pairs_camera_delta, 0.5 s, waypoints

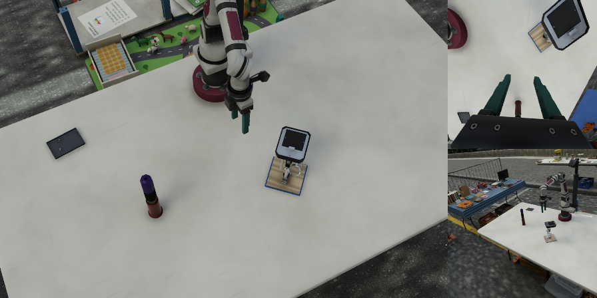R 47 -78 1483, 3 53 85, 49 73 -48, 50. Camera 1519, -1 -50 -87

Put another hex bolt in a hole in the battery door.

position x=-124 y=+1 z=+20 rotation rx=-0.3 ry=+20.2 rz=+33.5 grip=-7
